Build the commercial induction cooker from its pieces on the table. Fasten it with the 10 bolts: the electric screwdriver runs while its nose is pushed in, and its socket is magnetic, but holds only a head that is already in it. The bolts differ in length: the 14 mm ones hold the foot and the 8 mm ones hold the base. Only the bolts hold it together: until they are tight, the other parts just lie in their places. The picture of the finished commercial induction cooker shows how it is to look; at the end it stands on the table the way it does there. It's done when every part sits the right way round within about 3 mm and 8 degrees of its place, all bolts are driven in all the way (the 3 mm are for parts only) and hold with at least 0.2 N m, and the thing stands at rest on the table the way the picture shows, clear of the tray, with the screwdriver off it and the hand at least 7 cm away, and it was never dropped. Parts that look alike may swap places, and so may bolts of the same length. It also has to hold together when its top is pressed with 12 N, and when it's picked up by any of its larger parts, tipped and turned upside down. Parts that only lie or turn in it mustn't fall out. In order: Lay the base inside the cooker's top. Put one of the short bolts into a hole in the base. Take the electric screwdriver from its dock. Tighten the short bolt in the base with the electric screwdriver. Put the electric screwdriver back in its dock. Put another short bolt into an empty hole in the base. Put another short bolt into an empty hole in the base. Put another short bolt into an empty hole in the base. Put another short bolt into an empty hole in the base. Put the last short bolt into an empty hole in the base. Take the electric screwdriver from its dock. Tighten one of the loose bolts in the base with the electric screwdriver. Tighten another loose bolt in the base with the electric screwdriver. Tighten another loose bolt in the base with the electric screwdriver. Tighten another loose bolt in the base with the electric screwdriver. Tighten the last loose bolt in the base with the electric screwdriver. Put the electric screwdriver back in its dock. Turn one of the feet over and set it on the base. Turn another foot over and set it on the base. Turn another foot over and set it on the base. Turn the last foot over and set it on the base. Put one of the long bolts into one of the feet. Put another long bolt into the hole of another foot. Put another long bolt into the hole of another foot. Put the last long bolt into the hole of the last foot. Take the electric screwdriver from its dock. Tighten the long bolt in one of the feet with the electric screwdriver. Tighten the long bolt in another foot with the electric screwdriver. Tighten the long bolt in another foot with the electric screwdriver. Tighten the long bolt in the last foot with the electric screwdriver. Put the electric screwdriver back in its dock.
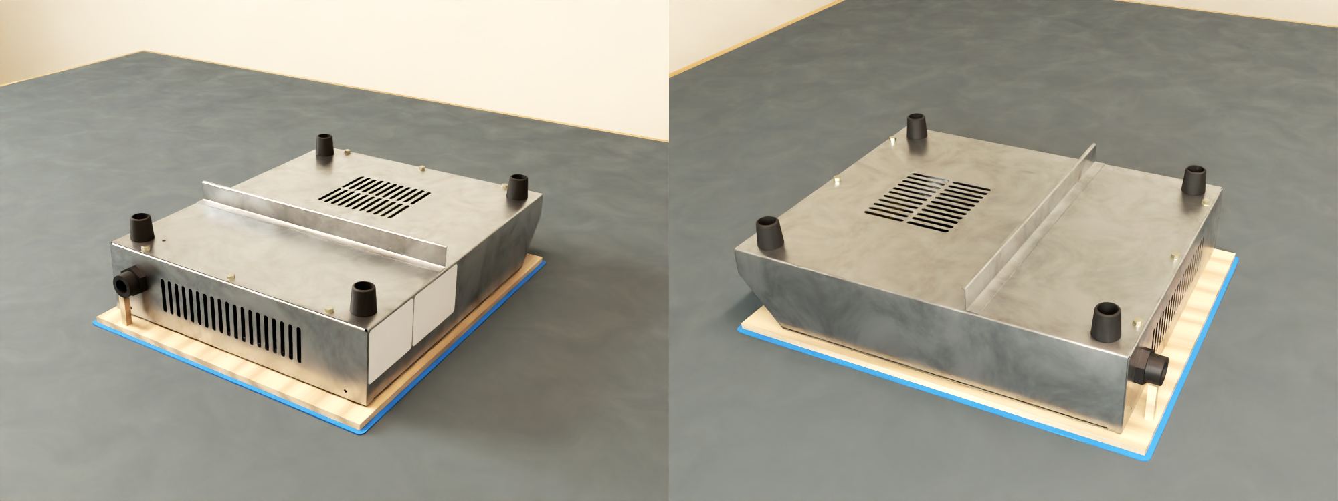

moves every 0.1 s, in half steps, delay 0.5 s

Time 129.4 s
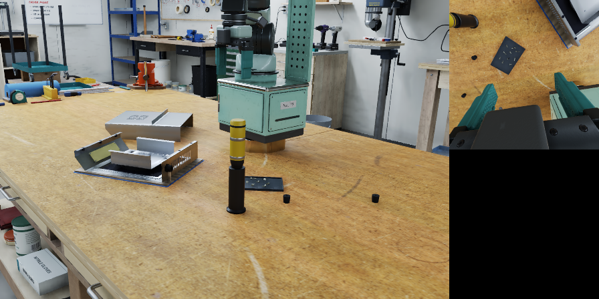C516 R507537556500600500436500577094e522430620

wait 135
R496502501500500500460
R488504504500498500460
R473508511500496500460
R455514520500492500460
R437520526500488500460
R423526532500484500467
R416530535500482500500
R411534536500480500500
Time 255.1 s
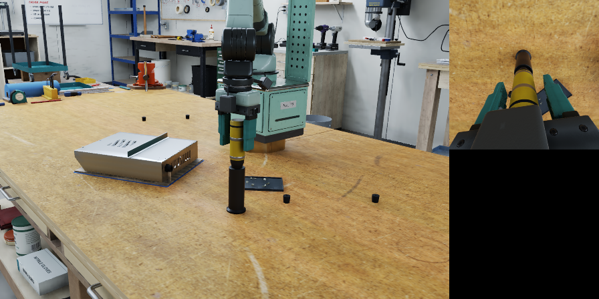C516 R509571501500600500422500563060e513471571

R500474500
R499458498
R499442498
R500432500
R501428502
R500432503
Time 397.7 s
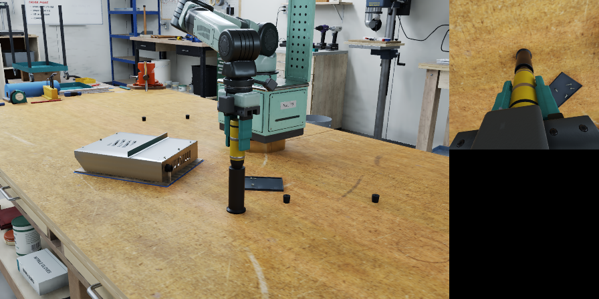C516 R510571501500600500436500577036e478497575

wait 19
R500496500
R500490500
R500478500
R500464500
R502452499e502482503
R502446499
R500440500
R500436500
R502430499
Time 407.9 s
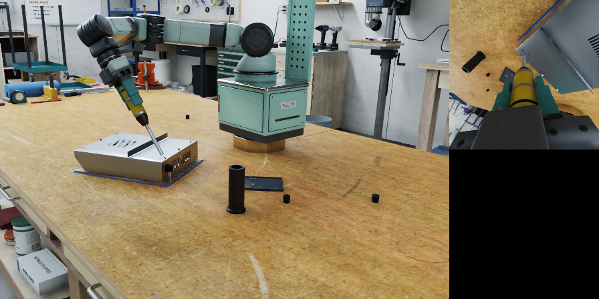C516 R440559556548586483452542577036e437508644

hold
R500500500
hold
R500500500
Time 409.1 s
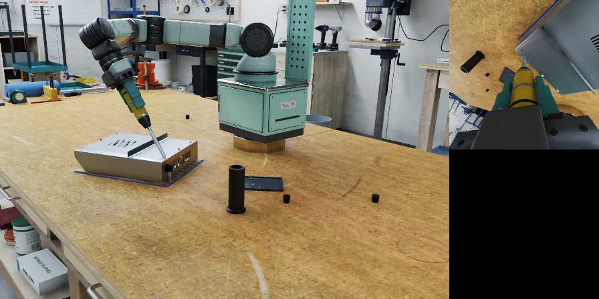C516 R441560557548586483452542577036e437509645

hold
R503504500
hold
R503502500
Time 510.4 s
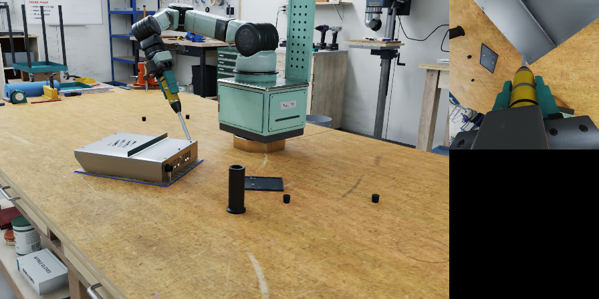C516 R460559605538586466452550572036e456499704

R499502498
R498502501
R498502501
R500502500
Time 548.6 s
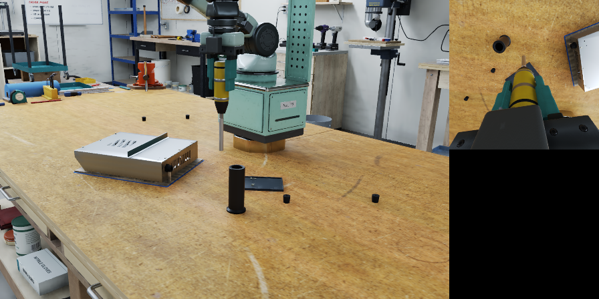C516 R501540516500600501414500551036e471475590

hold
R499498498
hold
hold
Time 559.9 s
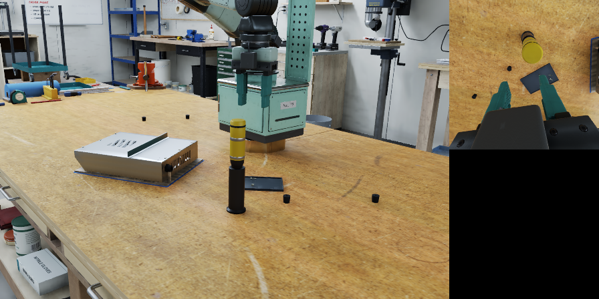C516 R521549509501600500410500544048e481480579

R532602498
R523600497500502500500
R518596496e514562476
R512582499
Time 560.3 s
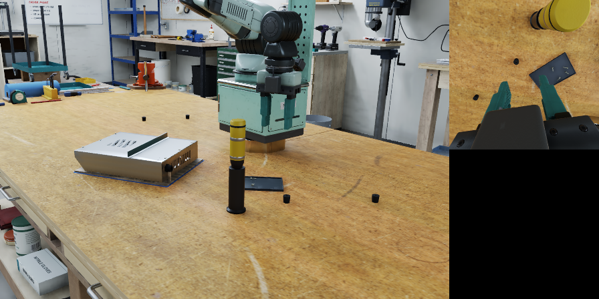C516 R536566513500600500413500549048e486486574

R507572502
R503554500
R498538501
R500520500
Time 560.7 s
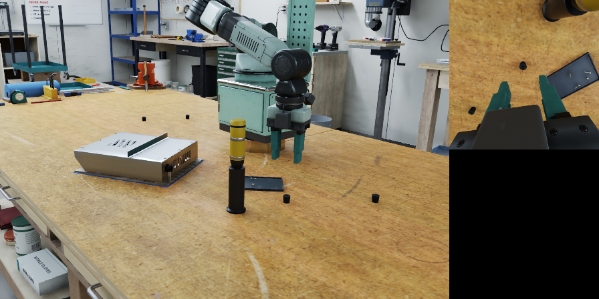C516 R541585513500600501413500550048e490494569

R500508500
hold
hold
hold
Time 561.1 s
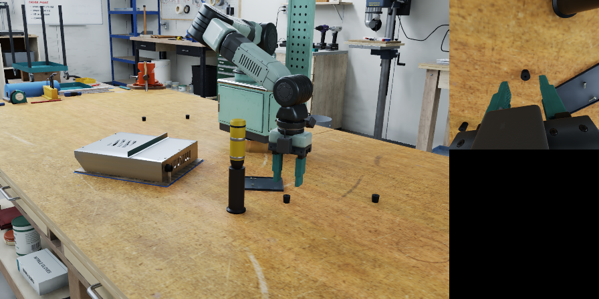C516 R542598513500600500413500550048e491504566

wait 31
R500500500500500500480
R500502500497500502500
R500502500492496503500
R501500502485490507500
R498500501476484511500
R500500500467480516500
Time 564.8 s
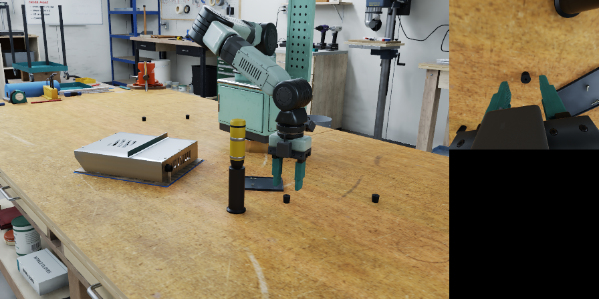C516 R542600513500600500413500550048e492506566

R500500500462474517500
R500498500461472515500e502472506
R497498502460470514500
R498500501460470511500
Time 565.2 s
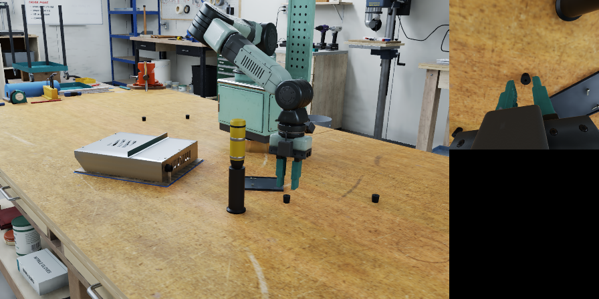C516 R542600513497600492411500546028e492504566

R501500502461468508500
R501500502462466504500e460526514
R500500503466464501500
R498500501466460499500
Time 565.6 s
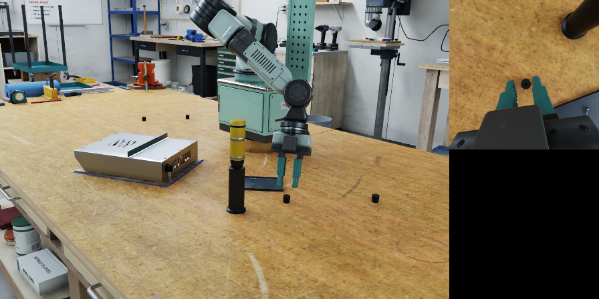C516 R542600513489593465404500529028e493496567

R500500500468458497500
R500502500472454497500e430544540
R501502502478450494500
R500502500486448495500
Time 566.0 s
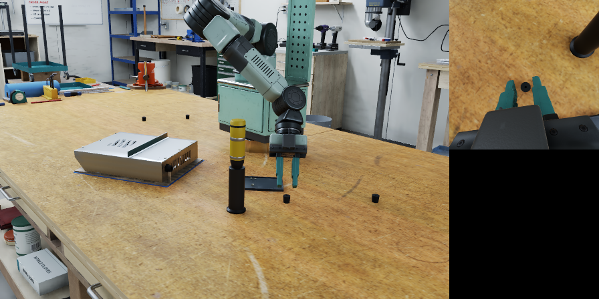C516 R542600514497579439400500505028e489498569

R500502500493446498500
R500502500501448502500
R498504501508450504500
R498502501512458509500
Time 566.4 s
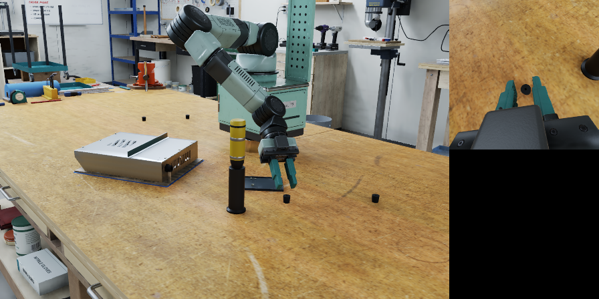C516 R542601514520565426403500475028e476506575

R497504500510466510500
R500504500509478508500
R500504500506486505500
R500502500502494503500
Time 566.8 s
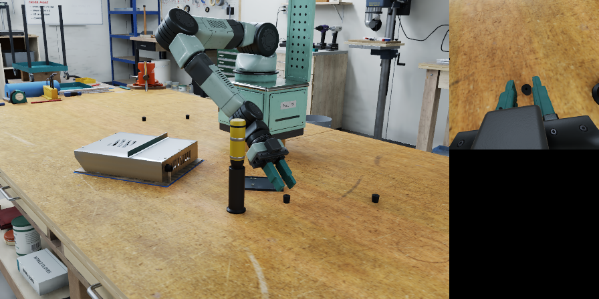C516 R542601514546563437419500441028e466508582

hold
hold
hold
hold
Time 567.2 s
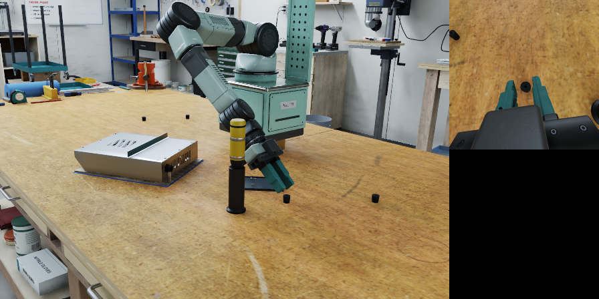C516 R542602514554570453434501425028e468504582

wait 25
R500504500
R502512499
R502520499
R500524500
R498522501
R498518501
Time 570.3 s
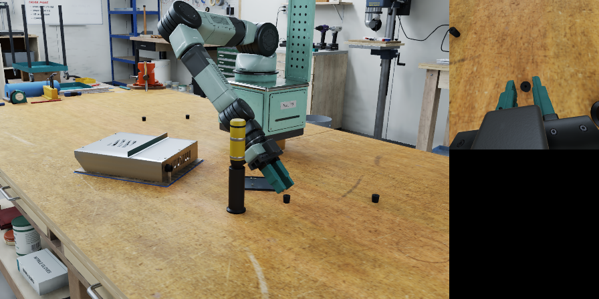C516 R542602514554570454435500424028e469503581

R500512500
R500506500
R500502500
R498502501501498502472
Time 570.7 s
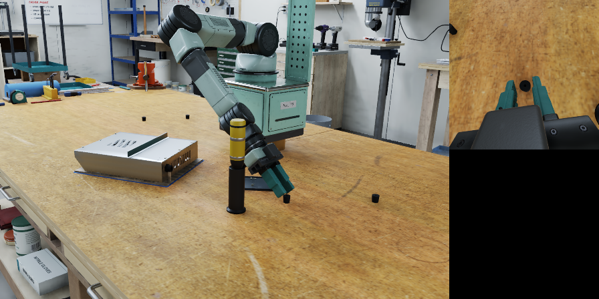C516 R542606514554570454435500424028e469506580

hold
R500500500500500500500
hold
hold
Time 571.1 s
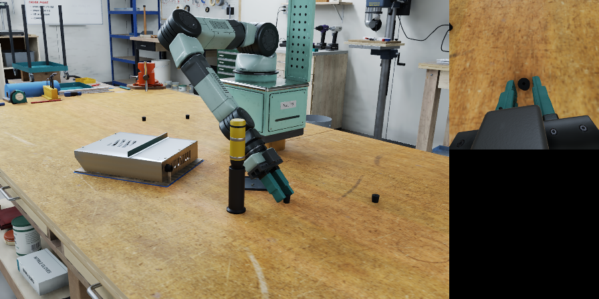C516 R542608514554570454435500424028e469509580

hold
hold
hold
hold
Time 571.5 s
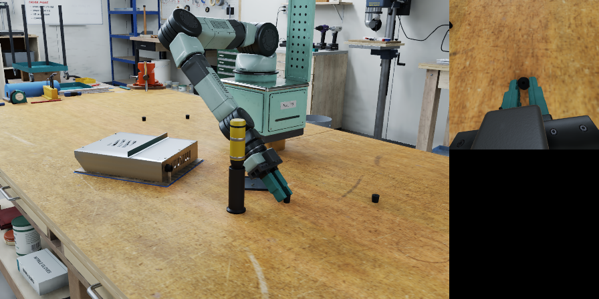C516 R542609514554571454435500424017e469508580

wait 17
R499496498
R500490497
R502480499504500505500
R503466500510500510500
R503464500519500521500
R503472500529498533500
R502480499534498540500
R500484497535500541500
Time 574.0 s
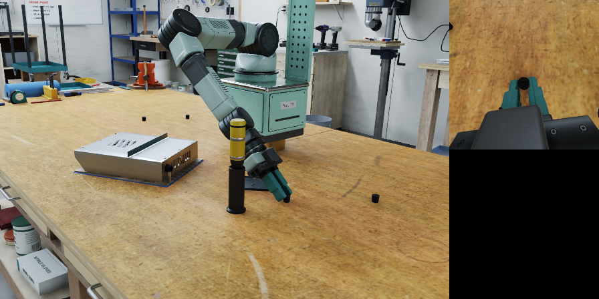C516 R542608514554570454435500424017e469508580

R500488497536502543500
R502492499534500544500
R502494499534500544500
R499498498536500543500
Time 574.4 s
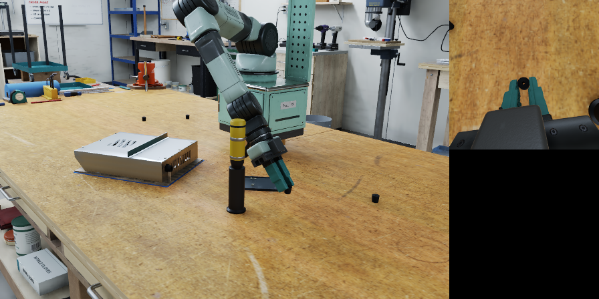C516 R542602515544582464436501423017e485488573

R500502497536500543500e616552486
R500506500536500543500
R500510500536500543500
R498512501536500543500
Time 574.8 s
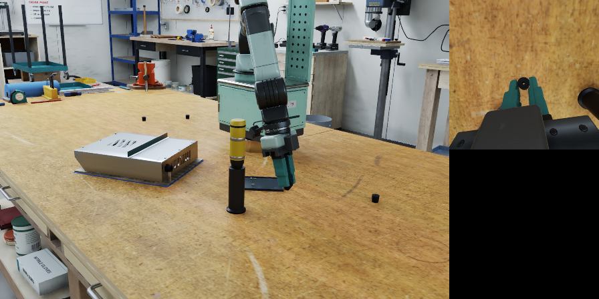C516 R542599514517598487435501424017e521475567

R498516501532498541500
R498520501528498536500
R500524500526500530500
R498526501520500522500
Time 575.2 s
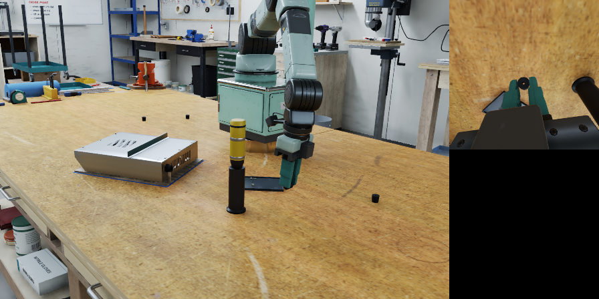C516 R542599514487598512435501424017e544484565

R500526503513500513500
R498524504
R497516502502500503500
hold
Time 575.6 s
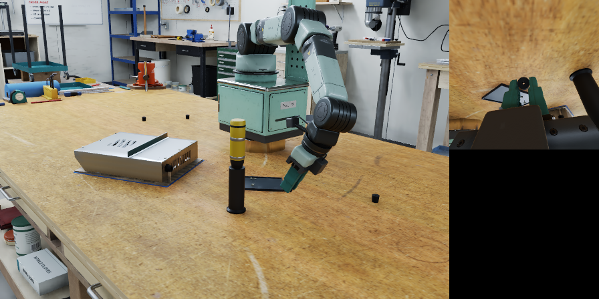C516 R542602514461586533435500424017e555507562

R499502498
hold
hold
hold
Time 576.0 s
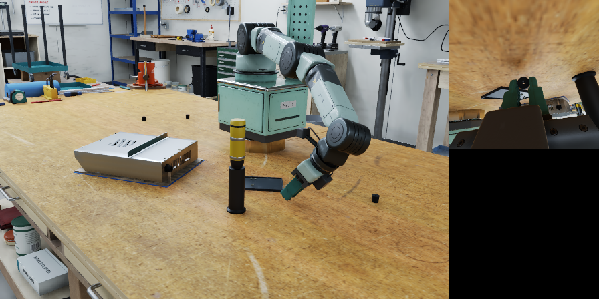C516 R542606514452577542435501424017e555527562

hold
R500502500
R500506500
R500508500
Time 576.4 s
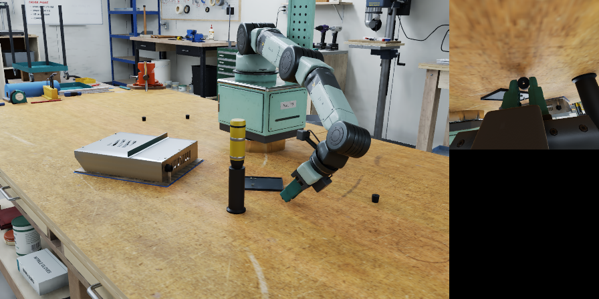C516 R542607514451576542435500424017e554530562

R500506500
R500504497
hold
R500504500
R500500500
hold
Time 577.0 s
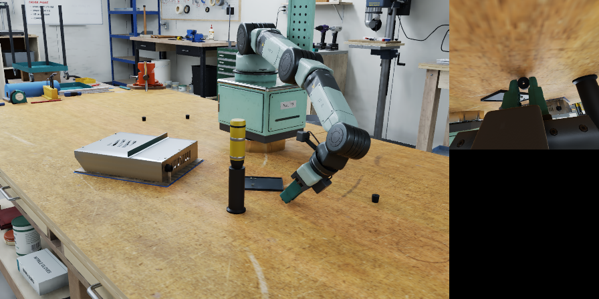C516 R542608514451576542435500424017e554531562

hold
hold
hold
hold
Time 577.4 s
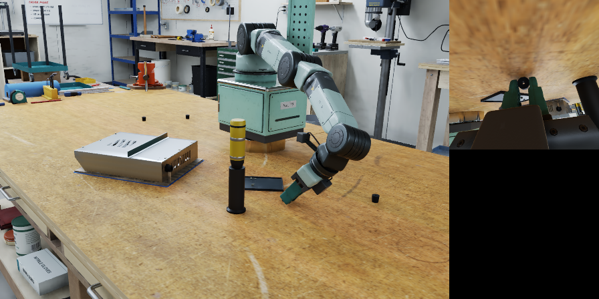C516 R542608514451576542435500424017e553533563

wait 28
R500500500500500500515
R500500500500500500511
hold
hold
hold
hold
hold
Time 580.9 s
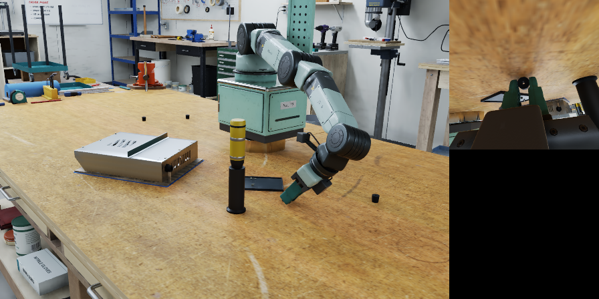C516 R542608514451576542435500424017e554533562

R500494500
R500488500
R500476500498500497500
R500468500495500494500
R500472500486500485500
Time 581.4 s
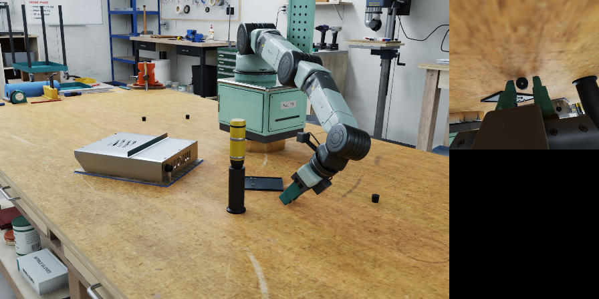C516 R542608514451576542435500424028e554533562

R500482500478500474500
R500488500470500465500
R501492502466500460500
R500494503465500459500
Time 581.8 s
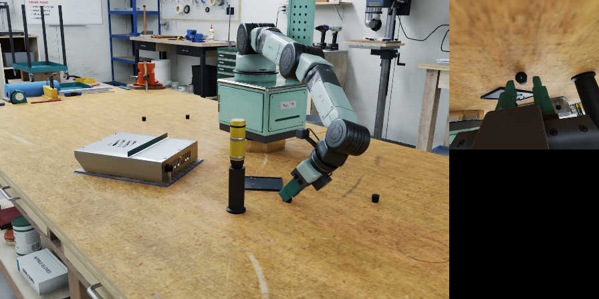C516 R542604514453578541435500424028e555523562

R500494500463500456500
R500496500464500457500
R497496500463500456500
R500498500466500456500
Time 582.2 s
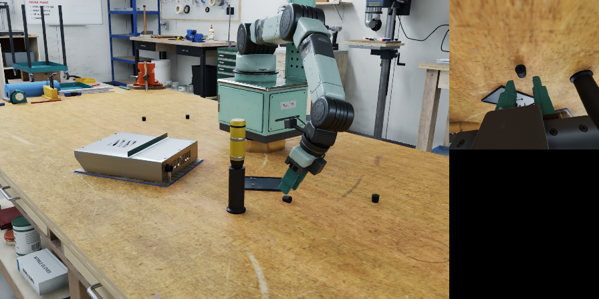C516 R542602514472593524435500424028e551496563

R497500500464500457500
R500502500464500457500
R498504501463500456500
R500504500464500457500
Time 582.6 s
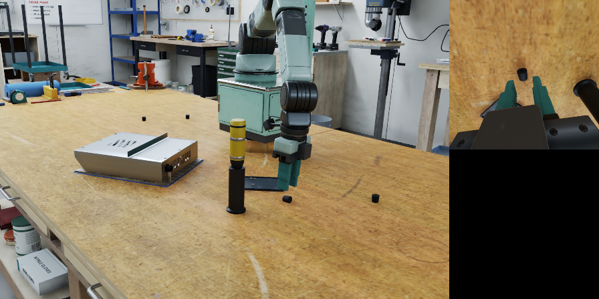C516 R542601514498600502435500424028e539481565

R499504498465500459500
R500504497470500462500
R499506498475500468500
R500508500483500478500
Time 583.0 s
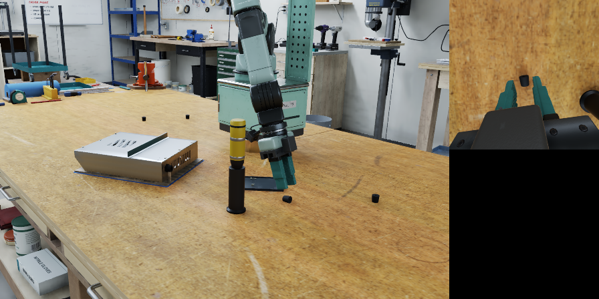C516 R542601514528593477435500424028e512477568

R498510501490500487500
R500508500495500494500
R500504500
hold
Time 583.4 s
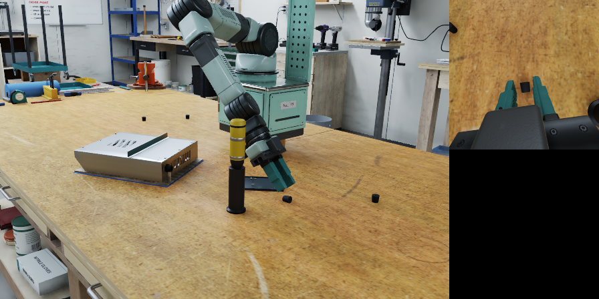C516 R542601514551574457435500424028e476495577

hold
hold
hold
hold
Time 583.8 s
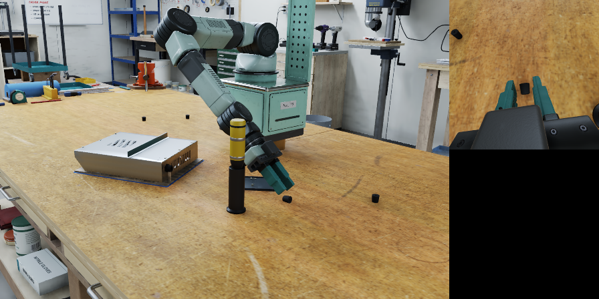C516 R542603514557567452436500424028e465508583

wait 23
R501506502
R501516504
R501522504
R501522502
R500518500
R500514500
R500508500
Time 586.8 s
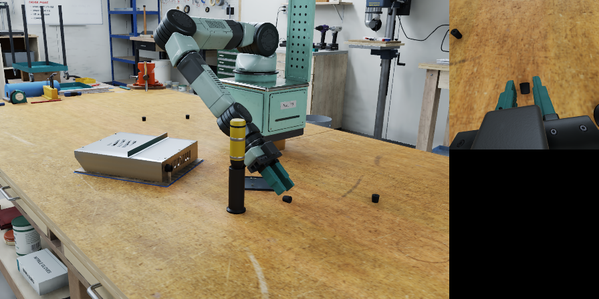C516 R542604514557567452435500424028e465509583

R500504500
hold
R500500500500500500472
hold
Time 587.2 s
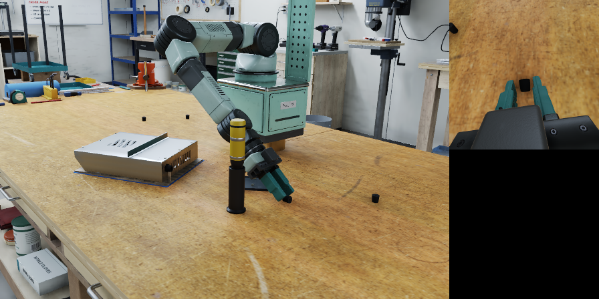C516 R542608515557567452435500424028e465513583

hold
hold
hold
hold
hold
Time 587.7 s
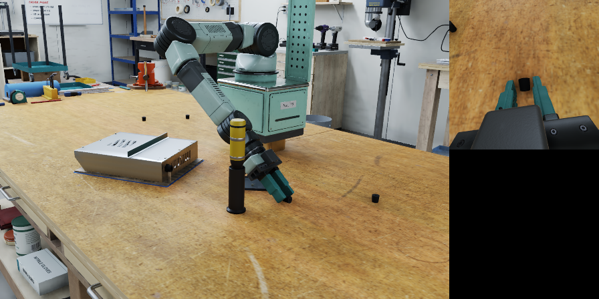C516 R542609515557567452435500424028e465514583

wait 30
R500496500
R500488500
R498470501
R494454502501500502500
R475438504509504505500
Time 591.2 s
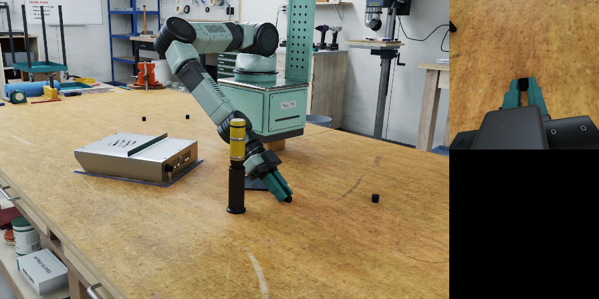C516 R542609515557567452435500424016e465514583

R455428510519506511500
R437434516529510518500
R428448521536512520500
R423460522540514522500
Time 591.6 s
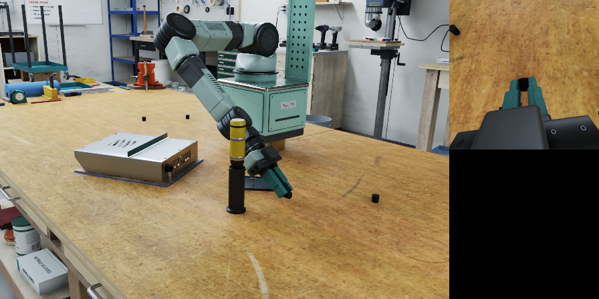C516 R542605515557567452435500424016e465511583

R422470520541514524500
R420474522541514524500
R420480522541514524500
R420484524541516524500e572470479
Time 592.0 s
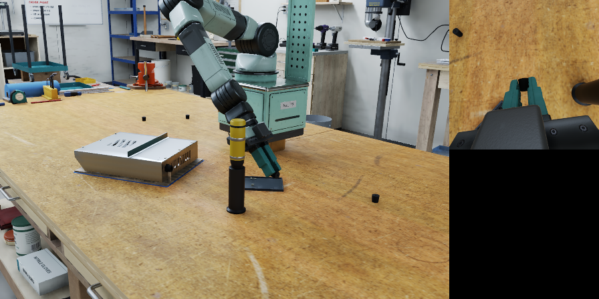C516 R532592518548578460431505428016e470489585

R420488524541516524500
R420490524542514525500
R420492524542514525500
R423496525542514525500
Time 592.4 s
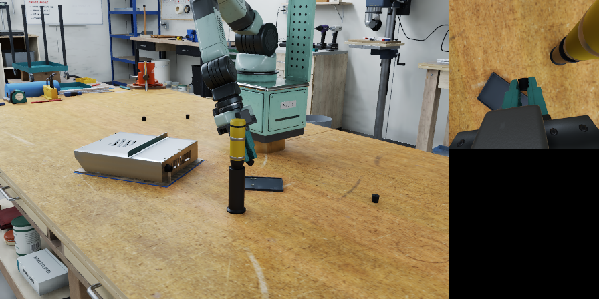C516 R516585522531593481423513438016e485468584

R418498526542514525500
R420500524542514525500
R418502526542516525500
R420506527541514524500
